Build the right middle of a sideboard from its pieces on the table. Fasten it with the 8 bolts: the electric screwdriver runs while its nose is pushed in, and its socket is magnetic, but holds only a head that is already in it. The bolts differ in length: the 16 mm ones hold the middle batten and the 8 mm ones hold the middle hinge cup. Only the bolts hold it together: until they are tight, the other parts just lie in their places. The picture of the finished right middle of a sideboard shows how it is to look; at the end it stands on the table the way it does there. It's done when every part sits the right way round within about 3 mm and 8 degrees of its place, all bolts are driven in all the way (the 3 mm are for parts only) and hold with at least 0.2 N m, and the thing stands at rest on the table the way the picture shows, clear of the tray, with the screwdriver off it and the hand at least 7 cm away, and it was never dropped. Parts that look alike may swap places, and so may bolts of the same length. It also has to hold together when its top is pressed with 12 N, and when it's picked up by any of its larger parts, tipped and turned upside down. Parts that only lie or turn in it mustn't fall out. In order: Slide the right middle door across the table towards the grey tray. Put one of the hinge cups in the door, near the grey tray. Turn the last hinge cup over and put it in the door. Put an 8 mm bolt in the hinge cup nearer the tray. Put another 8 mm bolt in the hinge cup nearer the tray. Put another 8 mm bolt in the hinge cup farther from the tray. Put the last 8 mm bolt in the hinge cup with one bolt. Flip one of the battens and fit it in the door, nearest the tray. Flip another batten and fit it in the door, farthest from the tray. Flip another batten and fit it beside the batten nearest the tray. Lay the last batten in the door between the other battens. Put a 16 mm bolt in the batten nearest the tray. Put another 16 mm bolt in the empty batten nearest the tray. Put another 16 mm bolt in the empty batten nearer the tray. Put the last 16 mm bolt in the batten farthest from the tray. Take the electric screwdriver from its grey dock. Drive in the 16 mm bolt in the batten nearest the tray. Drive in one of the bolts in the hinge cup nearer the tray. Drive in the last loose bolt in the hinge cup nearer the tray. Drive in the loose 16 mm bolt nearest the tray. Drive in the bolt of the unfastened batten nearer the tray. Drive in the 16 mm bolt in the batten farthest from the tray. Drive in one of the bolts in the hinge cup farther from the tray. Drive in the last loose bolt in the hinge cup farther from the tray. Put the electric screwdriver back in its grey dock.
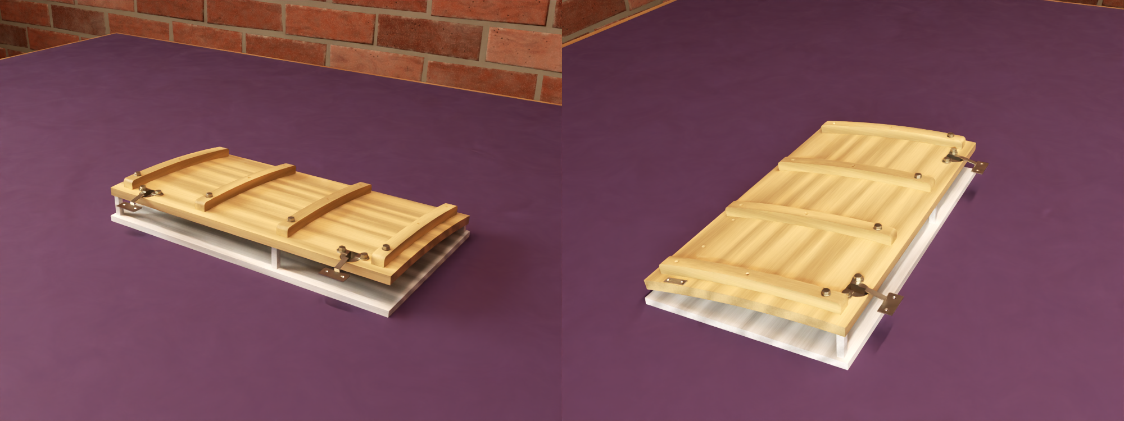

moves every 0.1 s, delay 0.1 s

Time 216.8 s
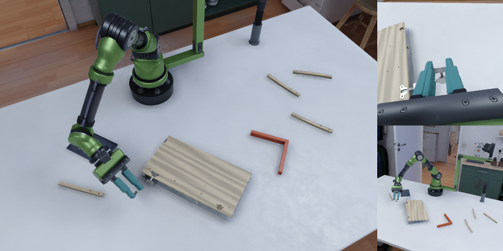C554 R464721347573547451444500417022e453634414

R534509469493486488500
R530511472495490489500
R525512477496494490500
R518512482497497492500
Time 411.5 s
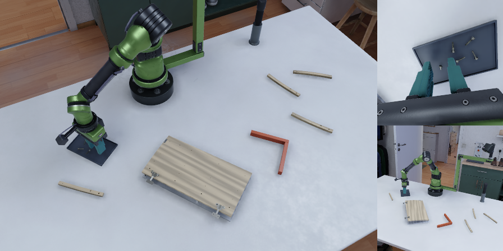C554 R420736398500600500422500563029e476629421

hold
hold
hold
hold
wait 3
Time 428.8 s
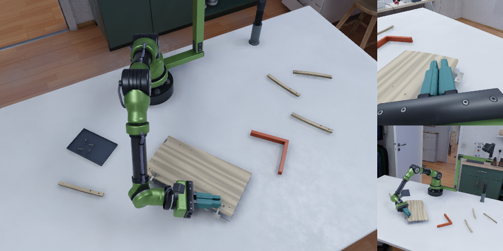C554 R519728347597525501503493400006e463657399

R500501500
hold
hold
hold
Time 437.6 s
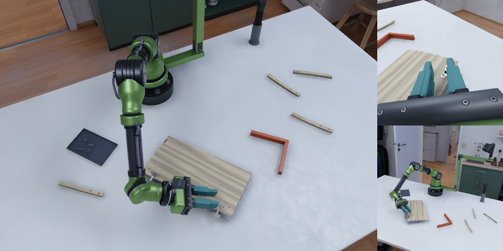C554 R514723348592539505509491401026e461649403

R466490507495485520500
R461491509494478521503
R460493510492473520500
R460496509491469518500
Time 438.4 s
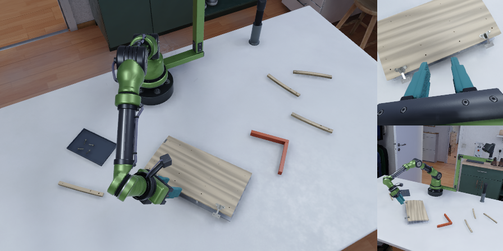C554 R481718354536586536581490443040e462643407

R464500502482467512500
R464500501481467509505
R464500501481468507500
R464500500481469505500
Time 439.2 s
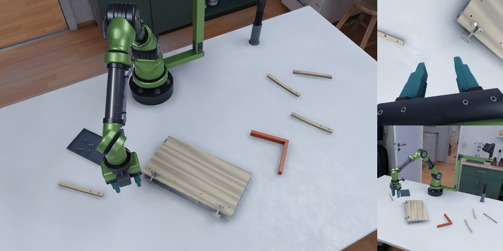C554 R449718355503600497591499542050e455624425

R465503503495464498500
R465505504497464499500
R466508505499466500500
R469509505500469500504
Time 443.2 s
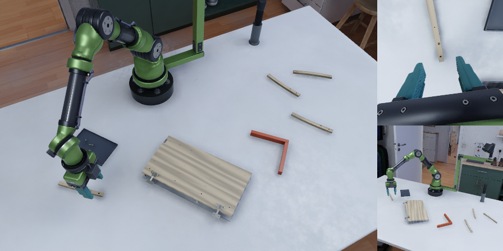C554 R426729359508600497527500596042e439630423

R507522498
R505519499
R502513500
R500508500
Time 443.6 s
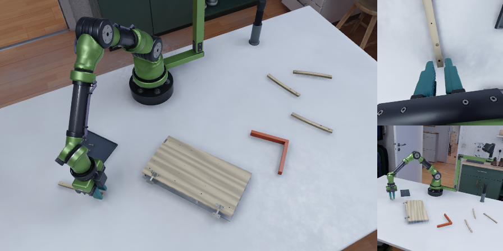C554 R429738358508600498526500596020e438634419

R500504500
R500501500500500500480
hold
hold
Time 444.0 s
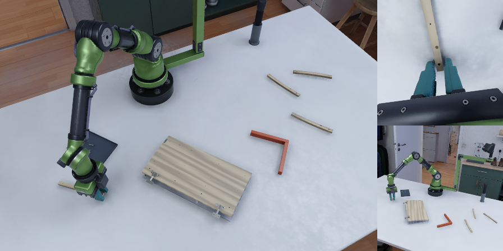C554 R429740358509600498526500596020e438634419

hold
hold
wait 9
R500499500
R500497500
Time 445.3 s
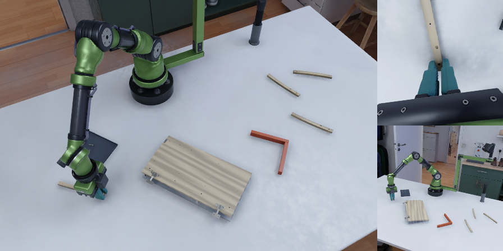C554 R429740358509600498526500596011e438634419

R503493500500503501500
R507487500500507500500
R513482500501513499500
R521480499504520499500
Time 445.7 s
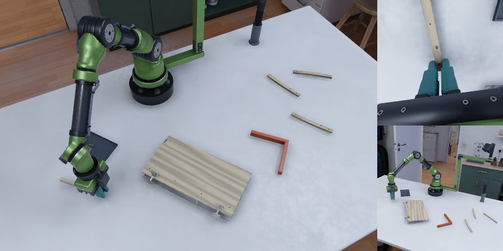C554 R432734358509600497537500593011e441631421

R528481499507526497500
R533484500509530493500
R536489500511532489500
R538492499512532486500
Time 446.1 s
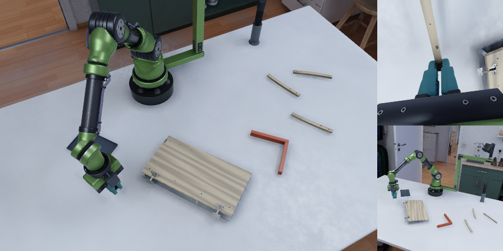C554 R446727358519598505573483567011e447630420

R539493499512531483500
R538493498510531481500
R537494497507531481500
R538496495504531480500
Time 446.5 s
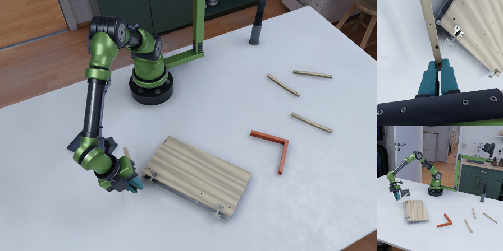C554 R463724357547588503586453522011e447631419

R538496494501531479500
R537497493498531479500
R535499492496529480500
R533502492494526481500
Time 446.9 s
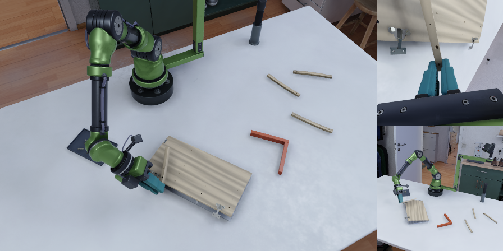C554 R480723353568569474568428486011e444628423

R528504494493522484500
R522507496494516488500
R515508497495509492500
R509506498497504495500
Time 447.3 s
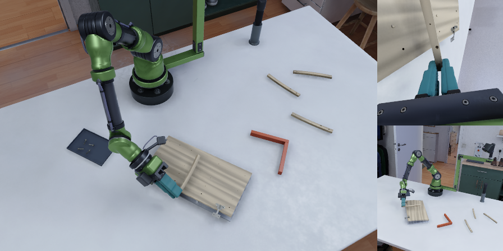C554 R490726351570552451548415479011e439632421

R504504499498502497500
R502502500
hold
hold
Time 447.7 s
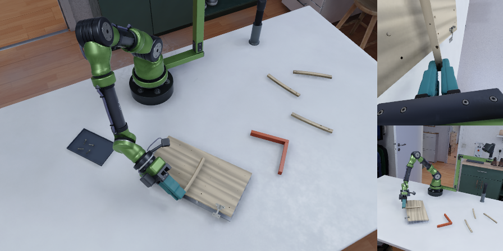C554 R491727351571549449545413479011e438633420

hold
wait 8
R500502500
R500504501
R500506501
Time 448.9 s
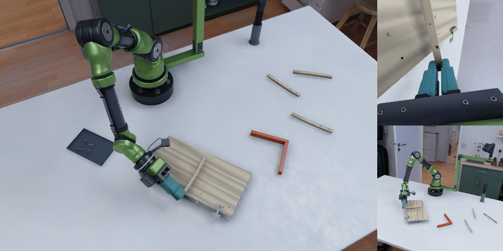C554 R491728351571549449545413479011e438634419

R500506500501499501500
R500504500
hold
hold
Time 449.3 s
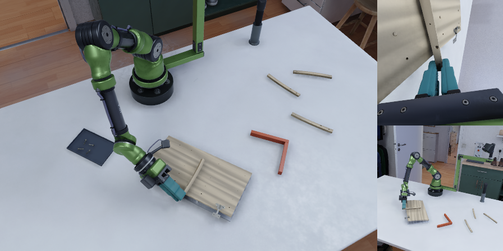C554 R491730351571550450546414479011e438635418

R500501500
hold
R500500500500500500516
hold
hold
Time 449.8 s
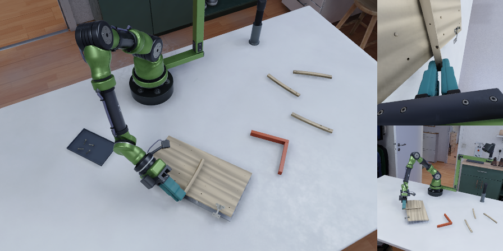C554 R491730351571550450546414479011e438635418

hold
hold
hold
hold
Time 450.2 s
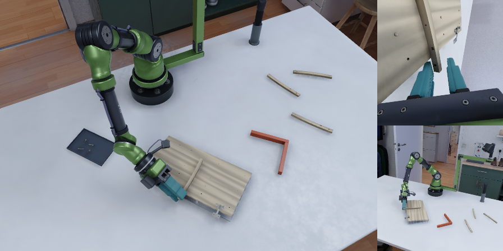C554 R491730351571550450546414479027e438635418

hold
hold
hold
hold
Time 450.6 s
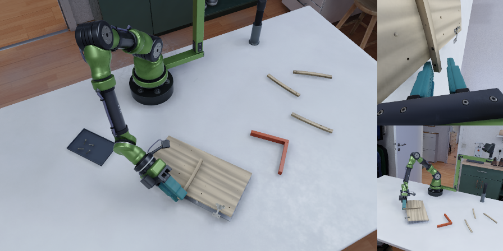C554 R491730351571550450546414479027e438635418

Re516496498
hold
hold
hold
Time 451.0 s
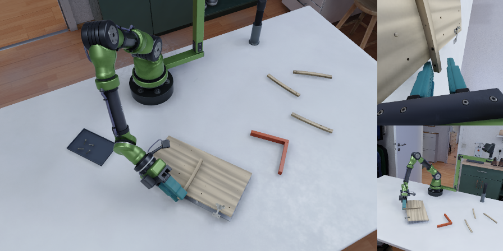C554 R491730351571550450546414479027e442634418

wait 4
R499499500
R498497501
R496494501
R494491501500500500505
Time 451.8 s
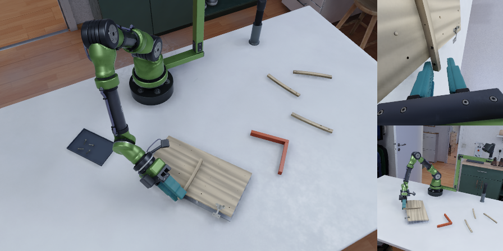C554 R490728351571550450546414479027e442633419

R494486501501501502500
R496482501503501505507
R499482502508500510500
R501483502512501515508
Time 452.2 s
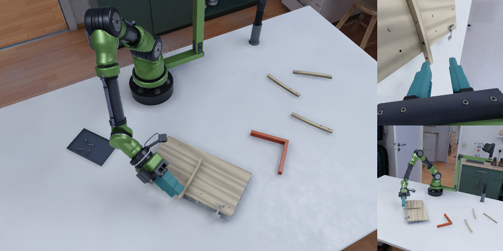C554 R489721352566559453553419473034e447625426

R503488502514502519500
R505493503515502521500e542488515
R505495503515502522509
R505498503516502523500
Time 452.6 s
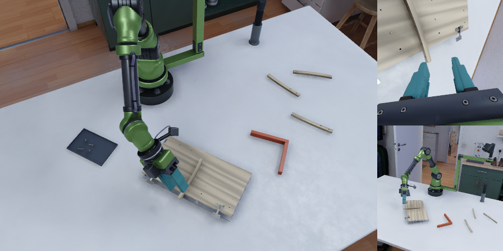C554 R491717353543585468573447457051e464620432

R504501504517503525505
R503503505517503525500
R502504504515502522500
R502505503511501517500
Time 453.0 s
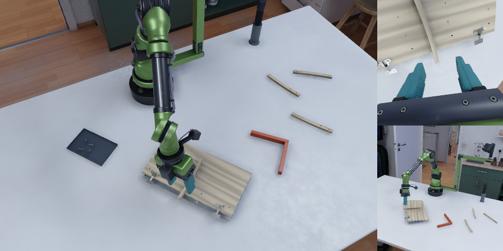C554 R492718355508599490583488446056e480624429

R501504503507501511500
R500502502504501505500
R500501500501500502505
hold
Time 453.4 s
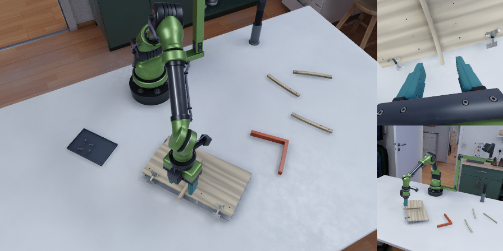C554 R492719355498600497583500444056e484627426

hold
hold
R500500500500500499497
hold
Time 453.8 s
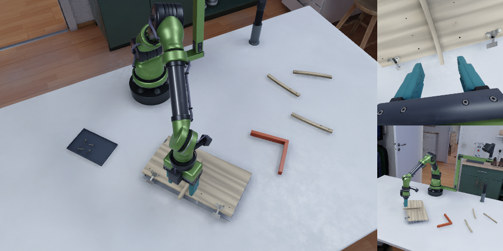C554 R492719355498600497583500445061e484627426

hold
R501500500500500500507
hold
hold
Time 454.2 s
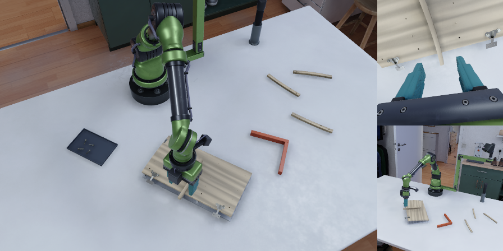C554 R492719355498600497583500445058e484627426

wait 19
R500501500501500500490
R499504499
R498508496500499500471
R497513494
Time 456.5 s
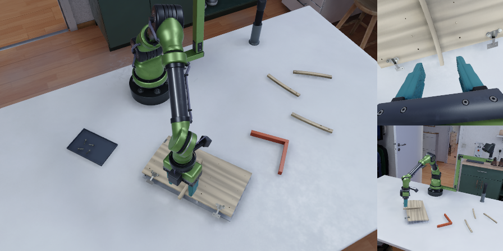C554 R492721355498600498583500445050e484629425

R496517492500498500470
R496518493
R498517495
R499514498
